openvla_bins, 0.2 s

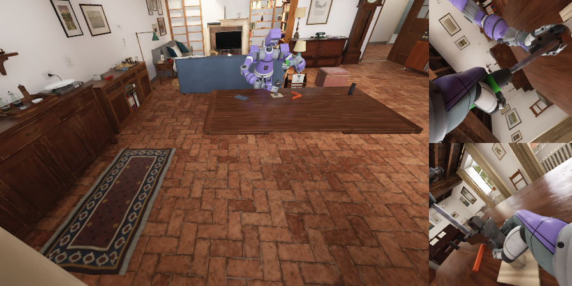R 689 -613 1983, 97 9 23, 14 58 -80, 30, tips 16 26 123, 21 71 125, 4 71 124, -12 72 123. L 715 -758 1815, -43 63 -65, 88 15 -44, 0, tips 14 -39 123, 18 -47 124, 6 -40 76, -10 -39 73. Base. Camera 1571, -5 -80 -59

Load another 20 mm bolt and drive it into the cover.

128 128 128 128 128 128 40 128 128 128 128 128 128 128 128 128 128 128 128 128 128 127 128 128 128 0 128 128 128 128 128 128 128 128 128 128 128 128 128 128 128
